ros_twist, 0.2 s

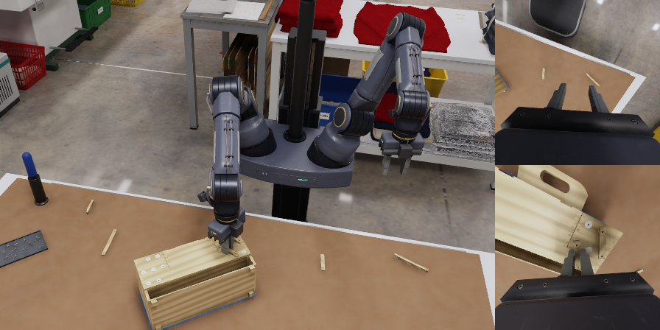R 615 -106 159, 0 0 -100, -92 39 0, 10. L 346 330 313, 0 -1 -100, -25 97 -1, 44. Base. Camera 1515 131 1186, -77 -16 -62, -21 98 2

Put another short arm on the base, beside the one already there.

right_twist: {linear: {x: 0.000, y: 0.000, z: 0.000}, angular: {x: 0.00, y: 0.00, z: 0.00}}
right_gripper: {position: 0.025}
left_twist: {linear: {x: 0.000, y: 0.000, z: 0.000}, angular: {x: 0.00, y: 0.00, z: 0.00}}
left_gripper: {position: 0.044}
cmd_vel: {linear: {x: 0.000, y: 0.000}, angular: {z: 0.00}}
